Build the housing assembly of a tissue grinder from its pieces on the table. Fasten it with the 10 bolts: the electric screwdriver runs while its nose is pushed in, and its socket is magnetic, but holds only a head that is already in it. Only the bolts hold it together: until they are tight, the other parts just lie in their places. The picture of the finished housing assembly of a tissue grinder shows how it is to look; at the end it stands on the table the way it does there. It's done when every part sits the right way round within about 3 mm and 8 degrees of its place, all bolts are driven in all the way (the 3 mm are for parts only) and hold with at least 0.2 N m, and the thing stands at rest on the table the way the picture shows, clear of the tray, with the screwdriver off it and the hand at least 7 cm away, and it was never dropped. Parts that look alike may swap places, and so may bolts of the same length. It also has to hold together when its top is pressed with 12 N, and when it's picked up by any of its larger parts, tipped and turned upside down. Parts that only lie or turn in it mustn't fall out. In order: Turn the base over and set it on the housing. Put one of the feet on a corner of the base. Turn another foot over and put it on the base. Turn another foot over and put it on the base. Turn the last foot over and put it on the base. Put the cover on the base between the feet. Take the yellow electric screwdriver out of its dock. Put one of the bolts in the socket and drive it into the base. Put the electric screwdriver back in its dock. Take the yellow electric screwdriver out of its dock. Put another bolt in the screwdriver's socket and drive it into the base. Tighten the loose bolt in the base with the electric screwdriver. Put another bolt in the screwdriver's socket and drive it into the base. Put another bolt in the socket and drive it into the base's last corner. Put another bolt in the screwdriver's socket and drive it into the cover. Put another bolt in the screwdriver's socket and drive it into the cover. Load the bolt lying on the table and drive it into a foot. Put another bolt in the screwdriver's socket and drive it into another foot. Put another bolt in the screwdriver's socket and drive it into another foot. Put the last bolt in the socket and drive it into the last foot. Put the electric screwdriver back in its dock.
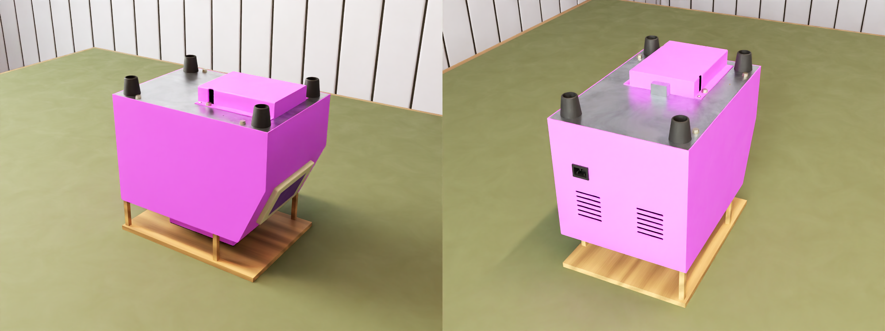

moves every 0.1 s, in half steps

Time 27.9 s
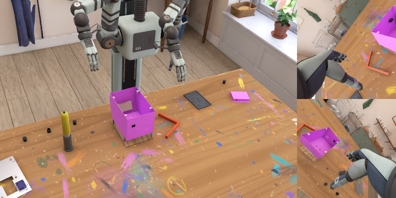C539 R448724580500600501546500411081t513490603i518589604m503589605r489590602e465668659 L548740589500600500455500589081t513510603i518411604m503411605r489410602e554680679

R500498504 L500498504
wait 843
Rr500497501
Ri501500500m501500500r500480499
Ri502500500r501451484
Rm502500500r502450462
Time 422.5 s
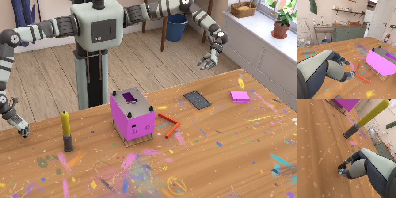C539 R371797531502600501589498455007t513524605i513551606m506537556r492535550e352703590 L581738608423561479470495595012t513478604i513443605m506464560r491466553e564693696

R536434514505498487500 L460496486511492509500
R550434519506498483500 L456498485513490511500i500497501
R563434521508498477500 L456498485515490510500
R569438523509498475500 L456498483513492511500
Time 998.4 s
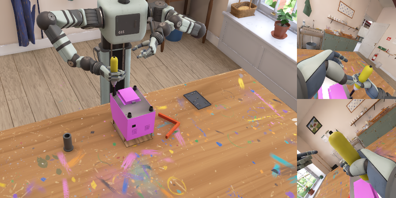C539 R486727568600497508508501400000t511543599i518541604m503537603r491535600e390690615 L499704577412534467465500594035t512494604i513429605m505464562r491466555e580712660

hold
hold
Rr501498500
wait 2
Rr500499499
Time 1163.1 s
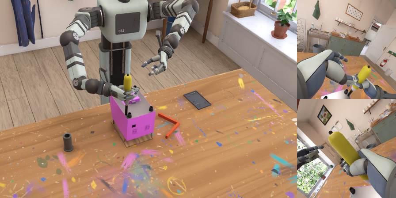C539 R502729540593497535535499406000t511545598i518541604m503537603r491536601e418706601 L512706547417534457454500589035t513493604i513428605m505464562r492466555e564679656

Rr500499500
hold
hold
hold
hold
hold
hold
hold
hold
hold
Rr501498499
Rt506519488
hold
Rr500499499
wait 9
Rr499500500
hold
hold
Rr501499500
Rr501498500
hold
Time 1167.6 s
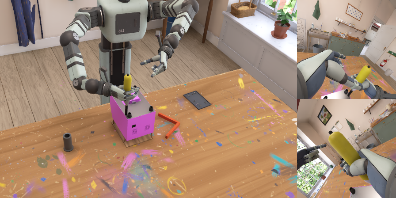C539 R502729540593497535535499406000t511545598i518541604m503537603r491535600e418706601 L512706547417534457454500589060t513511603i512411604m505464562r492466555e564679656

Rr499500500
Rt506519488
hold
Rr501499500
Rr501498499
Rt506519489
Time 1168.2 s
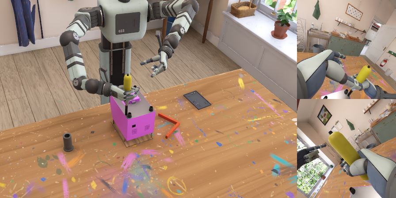C539 R502729540594497535535500406000t511545598i518541604m503537603r490536601e418706601 L512706547417534457454500589060t513511603i512411604m505464562r492466555e564679656

hold
Rr500499500
hold
hold
Rr501498499
hold
hold
hold
hold
Rr500499499
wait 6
Rr500500501
hold
Rr500499500
Rr500497498
hold
Rr501498499
Rr501500500
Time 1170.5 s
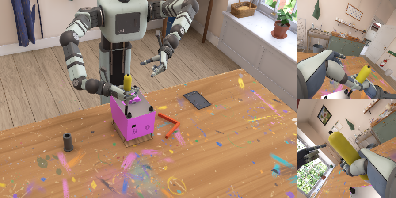C539 R502729540594497535535500406000t511545598i518541604m503537603r490536600e418706601 L512706547417534457454500589060t513511603i512411604m505464562r492466555e564679656

hold
hold
hold
hold
hold
hold
hold
hold
Rt507519488
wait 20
Lt500496501i500504501
L507502507500498498500t500491501i500508501
R500496504 L514510515502494496500t500489497i500510496
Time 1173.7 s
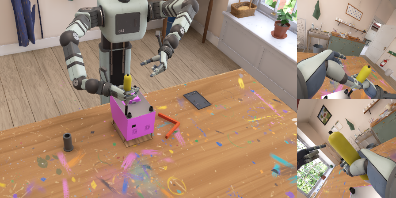C539 R502729540594497535535500406000t511545598i518541604m503537603r491536601e418706601 L512707547417535456454500589054t513506604i512416605m505464562r492466555e564679657

R500492504 L525520525505486493500t500488491i500510491
R500490504 L536530536509480489500t500489488i500509488
R500484504 L547540547510474485500t500490490i500509491
R501476506 L554548555512470481500t501491494i501509495e517480526
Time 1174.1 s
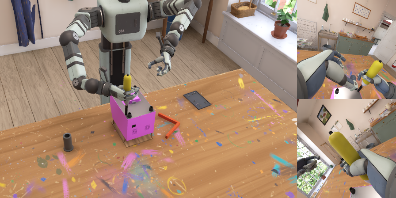C539 R502728540593497535535500406000t511545598i518541604m503537603r491536601e418705601 L520714553427544448442499581031t513491593i513430593m505464562r492466555e568675662

R501470506 L557552558514468480500t501490497i501510498
R501474506t507518489 L561554558516468480500t501492499i501510500
R502474504 L560554554516468482500t501491500i501510500
R502476504 L558554554518468482500t501493500i501505500
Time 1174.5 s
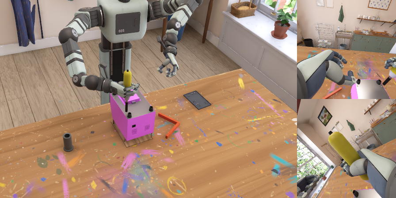C539 R502723540594496535535500406000t511545598i518541604m503537603r491536601e417702601 L533726565448559438424501565014t514480591i514443592m505464562r492466555e569670667

R500476504 L558556554518468484500i501505500
R500476504 L558554554519468486500t500495500i500504500
R500480504 L558554554521468486500t500502499i501505498
R500484504 L560554554523466485500t500494496i502512494m500500498r500500498
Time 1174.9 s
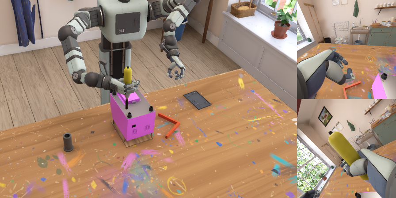C539 R502719540593496535535500406000t511545598i518541604m503537603r491536601e417699602 L546738576470572438411502546006t514475590i515448591m505464562r492466555e566668666

L558556552523466487500t502486492i504517490m500500497
L560558552523468489500t502484492i503515491r500500497
L560556552523468491500t499506503i498491505m500500499r500500499
L560556552523468491500t499505503m500500502r500500502
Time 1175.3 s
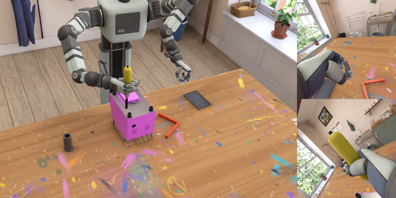C539 R502718540593496535535500406000t511545598i518541604m503537603r491536601e417699602 L560751587490584446403504524000t515468587i517458587m505464559r492466553e562670662

L558556552523468493500r500500503
L558554552524468495500t500501502i499496502
L558554552524468495500m500500502e487526475
L562556552524468497500t500500501
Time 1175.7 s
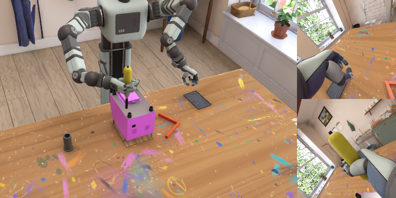C539 R502718540593496535535500406000t511545598i518541604m503537603r491536601e417699602 L573764598505592462400506501003t514472590i515449592m505464562r491466555e561675657

L560554550524470499500e495534476
L562554552524470499500e491534477
L562554552524470501500
R501496506 L562556552525468503500e504550479
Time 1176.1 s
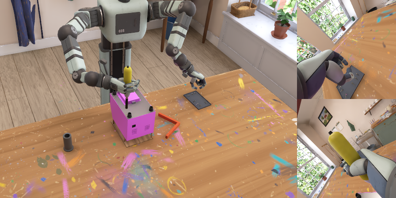C539 R502718540593496535535500406000t511545598i518541604m503537603r491536601e417699602 L585775607511597479402507482003t514472591i515449592m505464563r491466555e560682653

L562558552523470504500e497550476
L557556546521472504500
L549556541519476504500
L538560532515482504500
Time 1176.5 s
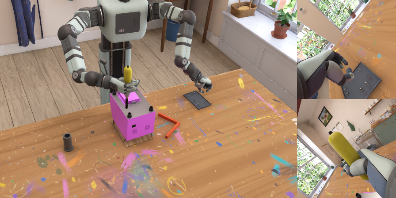C539 R502718540594496535535500406000t511545598i518541604m503537603r491536601e416698602 L599789619510599499409509460004t514472591i515449592m505464563r491466555e561693649

L524556522508488503500
L513550513504494500500
L505536508
L498524504500500500500
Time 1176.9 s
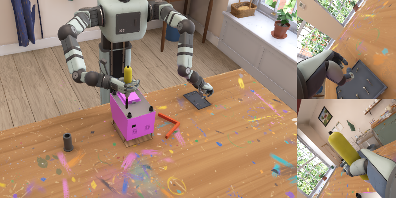C539 R502718540593497535535500406000t511545598i518541604m503537603r491536601e416698602 L603800622509599505411511455004t514472591i515449592m505464563r491466555e561704647

L498512502
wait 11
Rt508518489
hold
hold
hold
hold
hold
hold
hold
hold
hold
hold
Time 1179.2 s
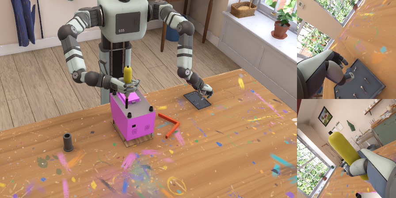C539 R502718540593496535535500406000t511545598i518541604m503537603r491536601e416698602 L602802622509599505411510456004t514472591i515449592m505464563r491466555e561706647

L500502504
L500510504
L500520504
L500528504
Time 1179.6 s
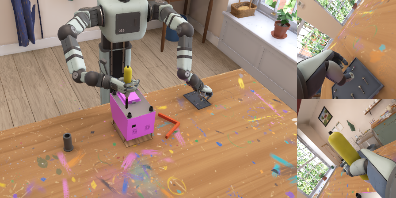C539 R502718540593496535535500406000t511545598i518541604m503537603r491536601e416698602 L602805622509599505411510455004t514472591i515449592m505464563r491466555e561708646

L500530504
L500526502500502500500
L500516502
L500508504
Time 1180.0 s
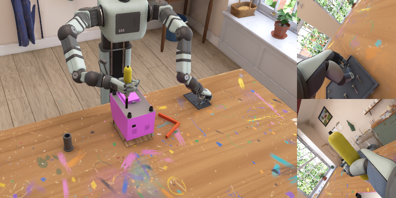C539 R502718540593496535535500406000t511545598i518541604m503537603r491536601e416698602 L602810622509599505411510456003t514472590i515449592m505464563r491466555e560713646

hold
hold
hold
hold
Lt501501502
Lt501502502
hold
L502504504
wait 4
Lt501502502
hold
hold
R505496506 Lt500499501i500502500
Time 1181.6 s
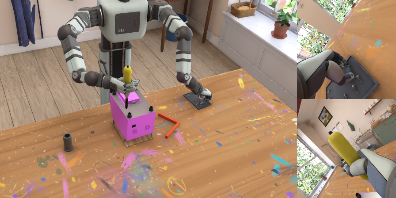C539 R501718540593496535535500406000t511545598i518541604m503537603r491536601e417699602 L602810622509599505411510456003t514472590i515449592m505464563r491466555e560713646

R509494509 L500506504t500499500i500502499m500500499
R516490516 Lt501496499i501505498m500500498r500500498
R525484525 Lt501495498i501506497m500500497
R534480535 Lt501497499i501503498m500500497r500500497
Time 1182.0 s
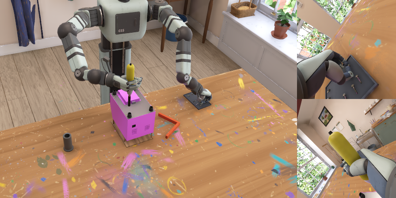C539 R505716543593496535535500406000t511545598i518541604m503537603r491536601e417696602 L603810622509599505411510456000t515468588i516453590m505464560r491466554e560714646

R541478542e505476506 Lt501497500i501503499m500500497
R543476546 Lt500498500m500500497r500500498
R543474546 Lt500498500i500502500r500500498
R543474546 Lt500497499i500503499m500500497r500500498
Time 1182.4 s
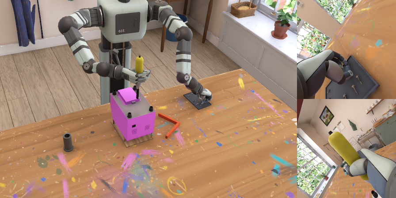C539 R514711552594496535535500406000t511545598i518541604m503537603r491536601e418689604 L603810622510599505411511456000t515467589i516454590m505464557r492466551e560714646

R543474546 Li500504499r500500498
R543474546t508518490i498481490 Lm500500498r500499498
R545474545 Lm500499498r500499498
R545476545 Lt501496499r500499498
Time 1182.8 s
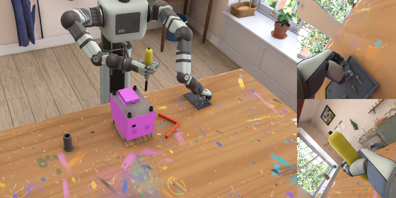C539 R524706561593496535535500406000t511545598i518541604m503537603r491536601e421683606 L603810622510599505411511456000t515466589i516455590m505463554r491465548e560714646

R543476546t508518489r499500500
R543476546 Lm500499499r500499499
R545476545 Li501504498
R545474545
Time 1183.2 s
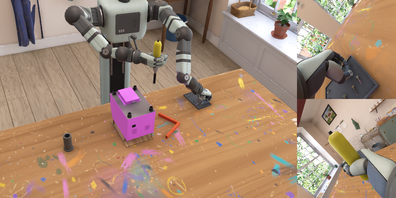C539 R533702571593496535535500406000t511545598i518541605m503537603r489537601e425677608 L603810622510599505411511456000t515466589i516455590m505462553r491464547e560714646

R543474544
R543474544
R543476544
R543476546t508518490 L498502504
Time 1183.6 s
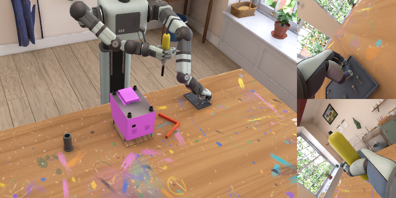C539 R543697580593496535535500406000t511545598i518541605m503537603r489537601e431673610 L603810622510599505411511456000t515466589i516455590m505462553r491464547e560714646

R543476546 Lt500497499
R543476546
R543476544
R541476542
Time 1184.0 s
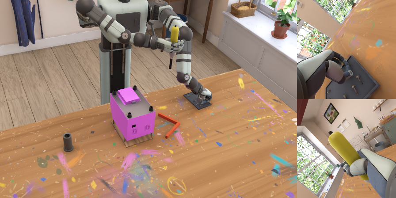C539 R552692589593496535536500407000t511545598i518541605m503537603r489537601e437668614 L603810622509599505411510456000t515466589i516455590m505462553r491464547e560713646

R536478538
R528482531 L498500504
R518488522
R511492513 L498500502i500505498
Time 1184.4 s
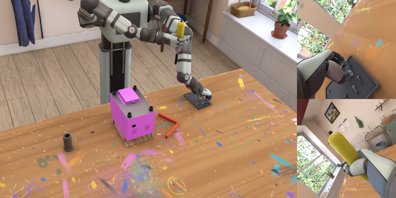C539 R558690594594496535535500406000t511545598i518541605m503537603r489537601e442666617 L603810622509599505411510456000t515466589i516455590m505462553r491464547e560713646

hold
L498498502
L496496504
L496496504
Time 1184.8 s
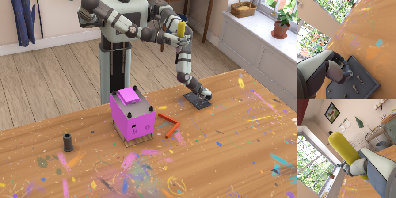C539 R559689594593496535535500406000t511545598i518541605m503537603r489537601e443665617 L603810622509599505411510456000t515466589i516455591m505462553r491464547e560713646

L498492502
L500488502t500496498i501505497
L498482502
L498476502
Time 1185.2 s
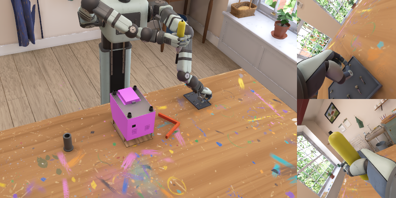C539 R559689595593496535535500406000t511545598i518541605m503537603r489537601e443665617 L603807622509599505411510456000t515466590i516455591m505462553r491464547e561711646

L498472502
L498474504
L498484502
L498494502
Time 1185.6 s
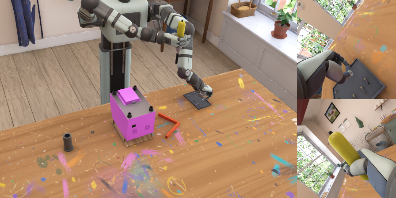C539 R559689595593496535535500406000t511545598i518541605m503537603r489537601e443665617 L603803622509599505411510456000t515466590i516455591m505462553r491464547e561707647

hold
hold
hold
hold
hold
Rt507518490
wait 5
Ri498480489r501499500
hold
Rr501498499
hold
Ri498481490 Li501506496
hold
L498492502
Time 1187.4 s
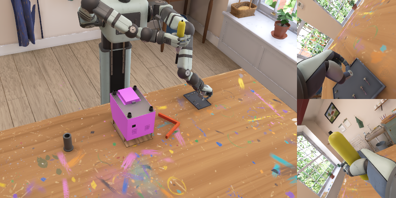C539 R559689595593496535535500406000t511545598i518541605m503537603r490536601e443665617 L603803622509599505411510456000t515466590i516456591m505462552r491464547e561707647

Ri498480489 L498482502
L496470502
L496458502500504500500
L496452500500510500500
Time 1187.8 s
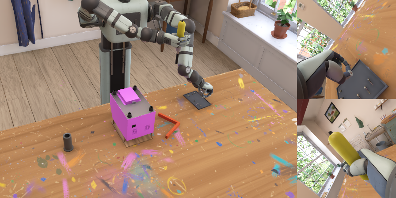C539 R559689594593496535535500406000t511545598i518541604m503537603r490536601e443665617 L602798622509599505410510457000t515466590i516456591m505462552r491464547e562702648

Ri498481490 L496454500500518500500
L494464499500528498500
L494478499500536500500
Ri498480489 L494488499500540500500
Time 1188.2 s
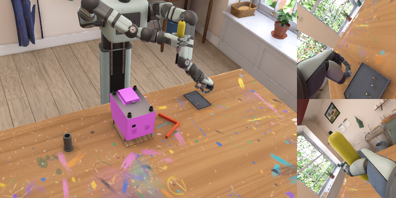C539 R559689595593496535535500406000t511545598i518541605m503537603r490536601e443665617 L602790621510599503404510476000t515466590i516456591m505462552r491464547e563692651

L494492499500542500500
L494494499500542500500
L494494499498540500500
Ri498481490 L492492499498538500500
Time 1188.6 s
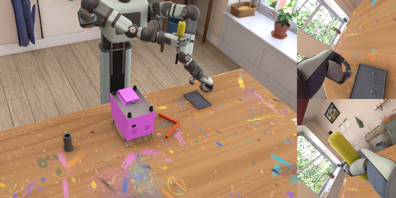C539 R559689595593496535535500406000t511545598i518541604m503537603r490536601e443665617 L601789620510599499401510507000t515466590i516456591m505462552r491464547e566686654

L492492499500536500500
L494494499500536500500
L494494499500534500500
Ri498480489 L496494498500532500500t500496499
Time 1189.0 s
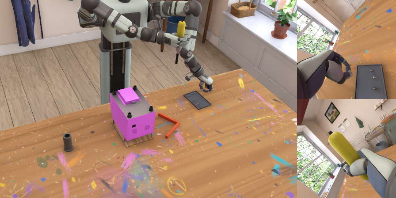C539 R559689595593496535535500406000t511545598i518541605m503537603r490536601e443666617 L600788620510599497406510533000t515466590i516456591m505462552r491464547e568682658

L494494499498532500500
Rr500499500 L494494499498534500500
L494494499500534500500
Ri498481490 L494494499500532500500
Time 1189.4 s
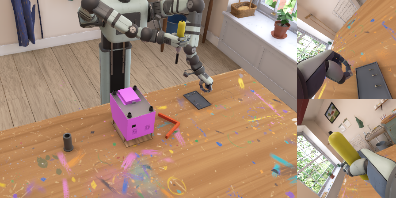C539 R559689595593496535535500406000t511545598i518541604m503537603r490537601e443666617 L599787619509599494417511555000t515466590i516456591m505462552r491464547e572678663

L494494501500530500500
L496494498500530500500
L496494498500530500500
L496494498498528500500
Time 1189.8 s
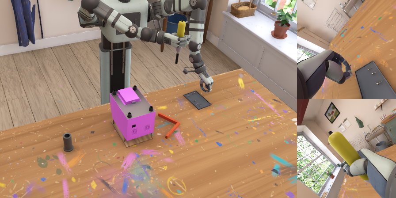C539 R559689595593496535535500406000t511545598i518541605m503537603r490537601e443666617 L598787618508599493430511570000t515466590i516456591m505462553r491464547e576676668

L494494501498526500500
L494496501500526500500
L494494499500528500500
L496494498500528500500
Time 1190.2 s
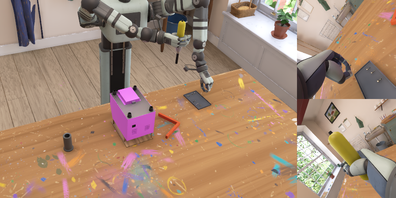C539 R559689595593496535535500406000t511545598i518541605m503537603r490537601e443666617 L597786618506599491445511583000t515466590i516456591m505462553r491464547e579676673

L496496498500526500500
L496496498500526500500
L494494499498526502500
L494490497499520506500
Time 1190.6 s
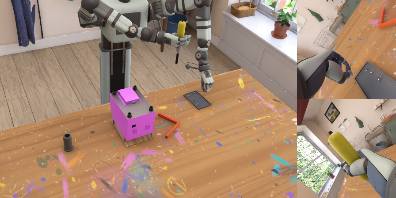C539 R559689595593496535535500406000t511545598i518541605m503537603r490537601e443666617 L597785617503599489465511593000t515466590i516456591m505462552r491464547e582677676

L489488495497514510500
L487486493496508515500
Rr500498499 L485484490494502521500
L485482488494498523500
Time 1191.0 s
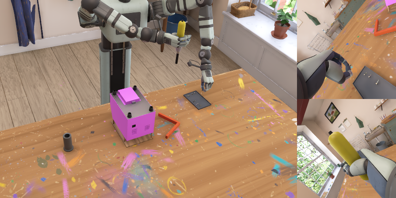C539 R559689595593496535535500406000t511545598i518541605m503537603r490537601e443666617 L594782615492599487470510595000t515466590i516456591m505462553r491464547e585677679

L485482488493496525500
Rr501499500 L483480488493494525500
L483482488495494525500
L483482488493496525500
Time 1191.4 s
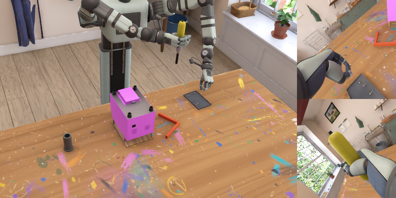C539 R559689595593496535535500406000t511545598i518541605m503537603r490537601e443666617 L591779612474595482465509593000t515466590i516456591m505462553r491464547e587678683

Rr501497498 L483482490492496523500
L485484490492496523500
L485484490492496523500
Rr500499499 L485484492492496521500
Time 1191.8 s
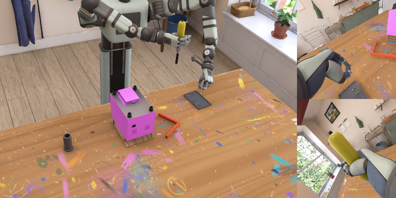C539 R559689595593496535535500406000t511545598i518541605m503537603r491535600e443666617 L587775609459588475461507592000t515466590i516456591m505462553r491464547e590681686

L483482490492496521500
Rr500501500 L485486490494496521500
L485486490492498519500
L485486490492498519500
